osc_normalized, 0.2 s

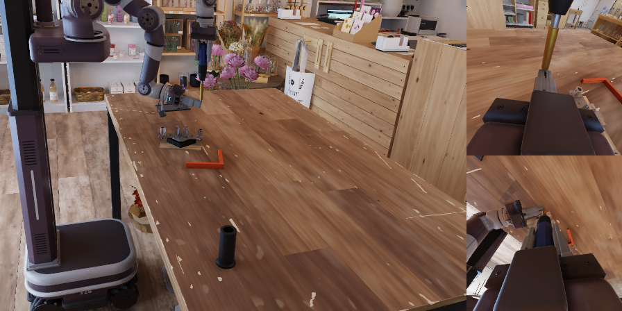R 502 -67 1075, 1 2 -100, 87 -49 0, 34. L 490 -65 888, 84 -50 -20, -51 -86 -1, 3. Base. Camera -26 -1707 1426, 35 84 -40, 93 -36 7

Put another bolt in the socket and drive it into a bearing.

[0.000, 0.000, -0.001, 0.000, 0.000, 0.000, 0.49, 0.000, 0.000, 0.000, 0.000, 0.000, 0.000, 1.00, 0.000, 0.000, 0.000]
